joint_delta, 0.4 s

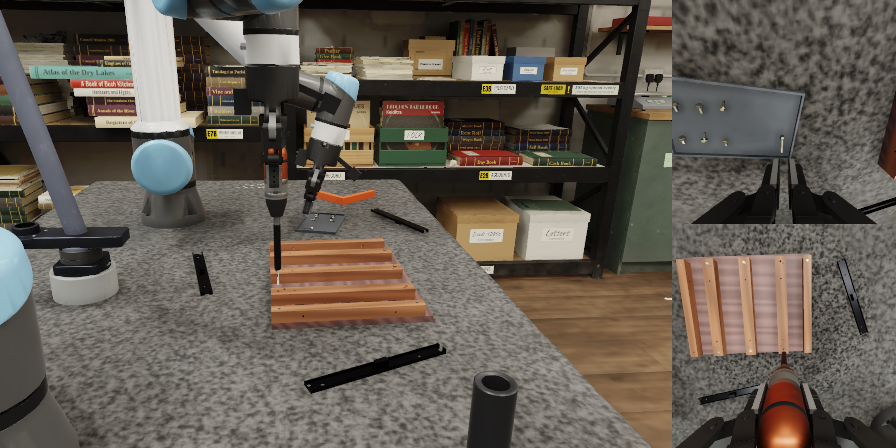R joints 35 -9 117 109 90 35, 318 -76 221, 0 0 -100, 0 -100 0, 34. L joints -7 -1 134 117 89 164, 383 321 61, -28 -7 -96, -12 -99 10, 8. Camera 337 -841 379, 9 95 -30, 100 -9 1

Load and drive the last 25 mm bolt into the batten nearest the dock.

R501501501502500501490 L500500500500500500501
